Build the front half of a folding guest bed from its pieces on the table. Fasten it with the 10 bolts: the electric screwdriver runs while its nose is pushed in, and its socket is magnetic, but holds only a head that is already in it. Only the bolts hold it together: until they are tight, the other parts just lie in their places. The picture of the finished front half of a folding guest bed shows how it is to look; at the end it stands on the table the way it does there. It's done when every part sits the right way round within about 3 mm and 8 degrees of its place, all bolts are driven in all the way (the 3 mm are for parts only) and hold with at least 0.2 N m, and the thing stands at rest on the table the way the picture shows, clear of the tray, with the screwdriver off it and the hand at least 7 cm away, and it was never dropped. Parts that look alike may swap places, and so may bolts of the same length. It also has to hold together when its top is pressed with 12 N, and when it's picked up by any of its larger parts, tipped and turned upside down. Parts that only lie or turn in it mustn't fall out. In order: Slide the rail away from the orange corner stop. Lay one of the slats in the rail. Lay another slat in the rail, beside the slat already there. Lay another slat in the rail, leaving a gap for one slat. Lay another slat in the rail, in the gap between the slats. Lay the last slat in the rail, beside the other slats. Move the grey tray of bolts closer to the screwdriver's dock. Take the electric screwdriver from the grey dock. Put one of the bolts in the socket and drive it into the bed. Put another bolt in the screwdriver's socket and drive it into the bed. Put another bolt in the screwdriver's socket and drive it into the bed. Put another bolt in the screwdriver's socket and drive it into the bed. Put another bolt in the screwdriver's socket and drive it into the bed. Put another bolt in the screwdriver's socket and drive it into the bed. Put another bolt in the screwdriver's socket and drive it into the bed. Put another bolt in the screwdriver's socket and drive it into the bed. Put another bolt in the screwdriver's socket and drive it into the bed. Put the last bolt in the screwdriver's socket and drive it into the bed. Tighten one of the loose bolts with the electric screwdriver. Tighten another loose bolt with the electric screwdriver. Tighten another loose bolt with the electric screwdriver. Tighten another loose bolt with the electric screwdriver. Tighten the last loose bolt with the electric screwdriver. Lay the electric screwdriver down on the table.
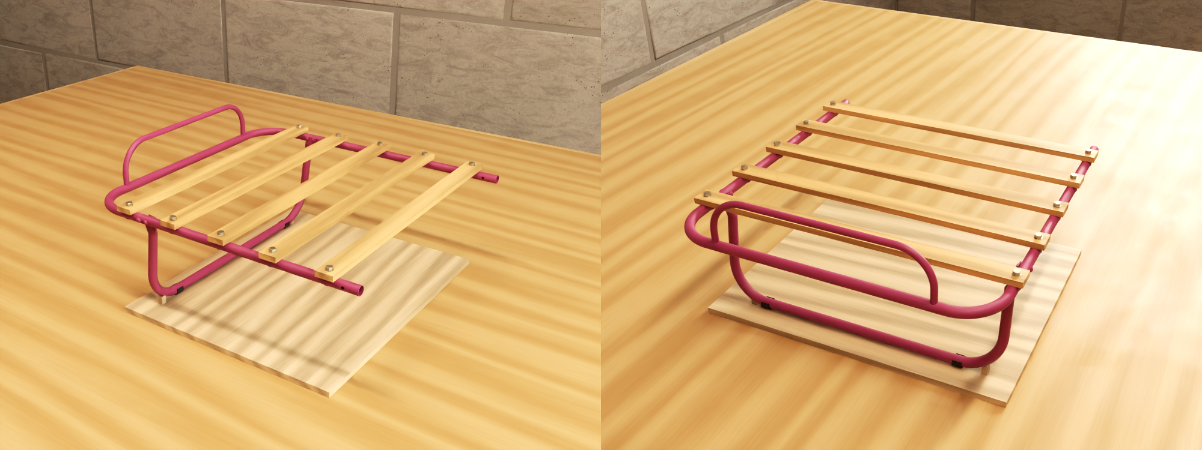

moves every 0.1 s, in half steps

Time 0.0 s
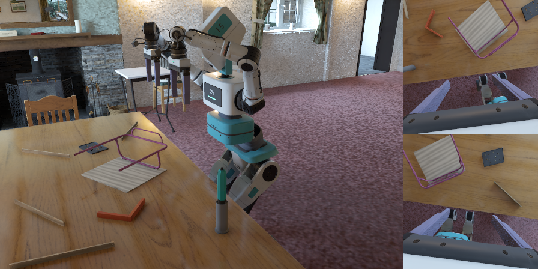C520 R435596696500600500459500591128e448563762 L474597612500600500459500591128e544554607

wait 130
R500498500 L500498500
R500488500e500488500 L500488500e500488500
R500474500e500472500 L500474500e500472500
R500460500e499460502 L500460500e500458500
R500452500e499450502 L500452500e501450498
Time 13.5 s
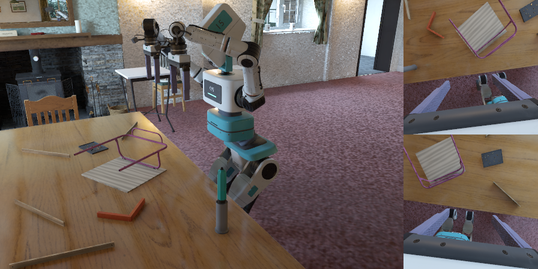C520 R435590696500600500459500591128e448558762 L474591612500600500459500591128e544549607

R500444500e499442502 L500444500e501442498
R500438500e497436501 L500438500e501434496
R500436500e493432503 L500436500e502430494
R500438500e489430505 L500438500e502426489
R501444498e484432506 L498444499e503422488
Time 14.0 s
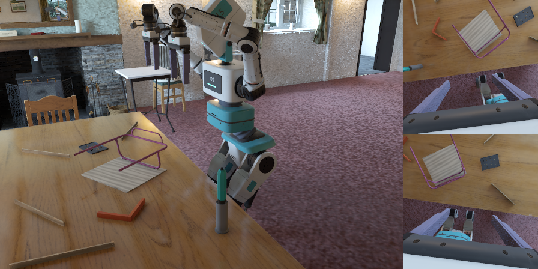C520 R435574696500600499459501591128e451542761 L474574612499600500459500591128e544535608

R501452498e480438508 L498454499e503424488
R498464499e477448509 L497464501e503432488
R498478499e477462509 L497478501e505446489
Re480478508 Le505464489
hold
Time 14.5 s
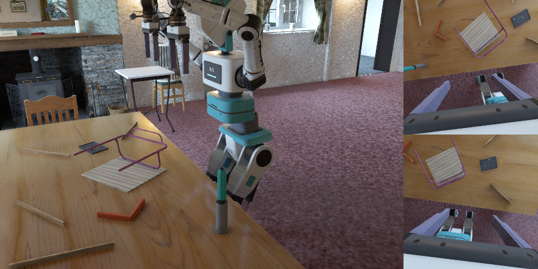C520 R435565696500600500459500591128e449532762 L474566612500600500459500591128e544523607

hold
hold
hold
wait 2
L500498500
hold
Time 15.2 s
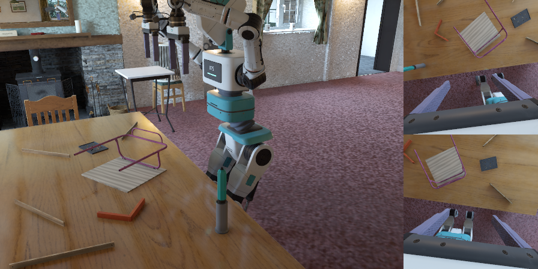C520 R435565696500600500459500591128e448532762 L474566612500600500459500591128e544523607

hold
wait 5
L499500494499498502500
L495500482495496504500
L494500467491492506500
L490498450487488508500
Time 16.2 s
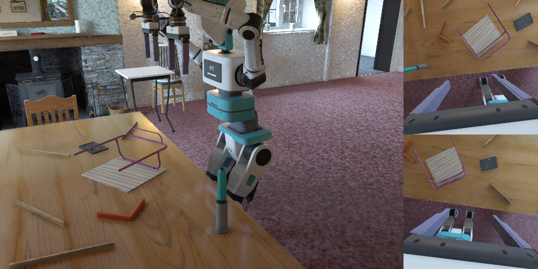C520 R435565696500600500459500591128e448532762 L473566608497600496456502590128e545523606

L489496434482484512500
L488492417477480516500
L491486400473478518500
L495480383470476519500
L502472369465474520500
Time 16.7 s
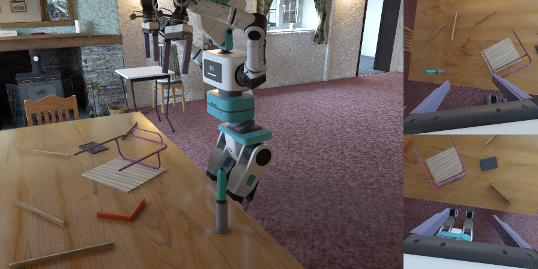C520 R435565696500600500459500591128e448532762 L470563583486595473438513578128e550524605

L513464356459474521500
L524454347457474521500
L536442341452474521500
L547432338449474518500
L560422340446476516500
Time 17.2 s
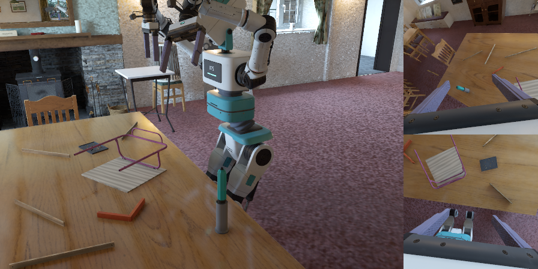C520 R435565696500600500459500591128e448532762 L478549540481572434418526551128e559525602

L573414346442478514500e544510496
L582408358442482511500
L588404371442486504500
L589406386441488498500
L585410403442490492500e541516494
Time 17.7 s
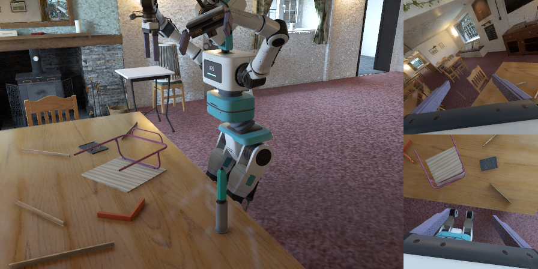C520 R435565696500600500459500591128e448532762 L500525502490527404410539520128e570530600

L578418420444494486500
L567428437447498481500e539522493
L555444448452502477500
L540460459457506471500e533528491
L524478468462508467500
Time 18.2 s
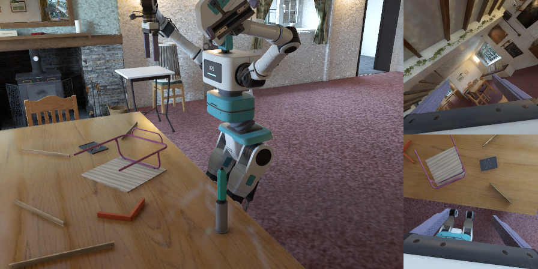C520 R435565696500600500459500591128e448532762 L517507485491482402420560497128e580536598

L511496476469508464500e528528490
L499516480474510463500e526524491
L490532483478512461500e524526492
L485546487484512460500
L482558488489512459500e520528492
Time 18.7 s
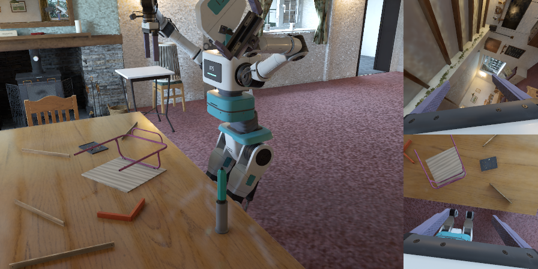C520 R435565696500600500459500591128e448532762 L516513480471467410446583487128e587544595

L480568491491512460500e516524494
L478574493494512462500
L480578494498510464500e512522493
L485576494498510467500
L485572497500508471500e508516496
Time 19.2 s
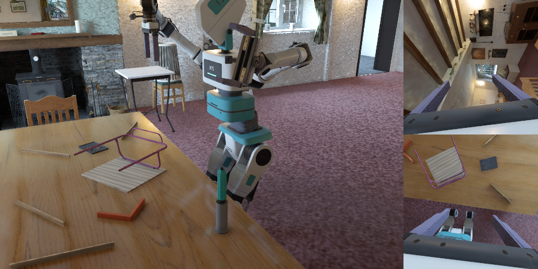C520 R435565696500600500459500591128e448532762 L511533478451477416477596487128e591551593

L488566497502506475500
L491558499503506478500
L496550499502506482500e504508498
L497536498502504487500
L497524501501502491500
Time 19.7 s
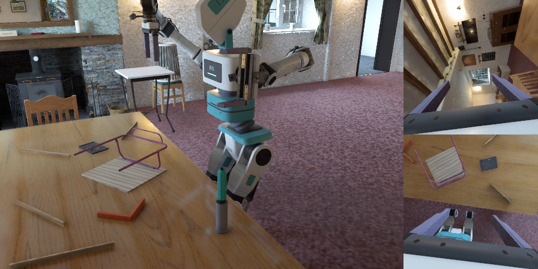C520 R435565696500600500459500591128e448532762 L509548477444488418495599489128e592553592

L497512501501500496500
L500504500
hold
hold
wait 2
L500506500499500497500
